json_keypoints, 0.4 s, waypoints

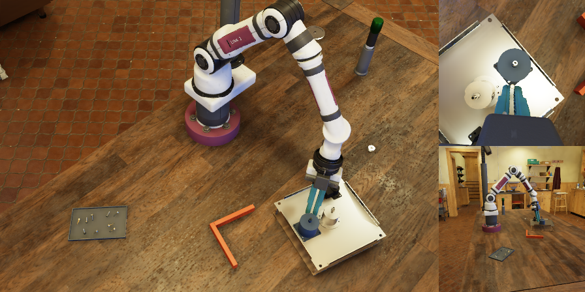R 426 -57 837, 15 -29 -95, -89 -46 0, 6. Camera 673 -657 1880, -42 44 -79, 70 71 2
{"arm": {"points": [408.1, -22.6, 950.7, 437.6, -51.5, 837.2, 414.4, -63.4, 837.2]}}

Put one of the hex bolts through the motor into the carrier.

{"arm": {"points": [408.7, -23.4, 943.1, 437.0, -52.8, 829.6, 416.1, -63.6, 829.6]}}
